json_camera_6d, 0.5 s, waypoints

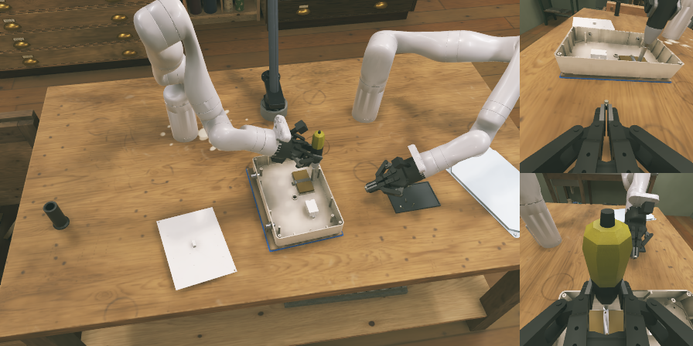R 156 -60 1279, 84 16 52, 23 76 -60, 33. L 349 41 1324, -86 40 32, -20 -83 51, 2. Camera 1131, 0 -61 -79
{"right": {"position": [0.156, -0.060, 1.279], "rotation": [0.490, -0.628, -0.605, 0.230, 0.762, -0.605], "gripper": 0.033}, "left": {"position": [0.349, 0.041, 1.324], "rotation": [-0.477, -0.377, -0.794, -0.198, -0.834, 0.515], "gripper": 0.002}}

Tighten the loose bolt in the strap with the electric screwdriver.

{"right": {"position": [0.156, -0.058, 1.282], "rotation": [0.498, -0.626, -0.601, 0.228, 0.763, -0.605], "gripper": 0.024}, "left": {"position": [0.338, 0.040, 1.324], "rotation": [-0.442, -0.491, -0.751, -0.147, -0.786, 0.600], "gripper": 0.000}}
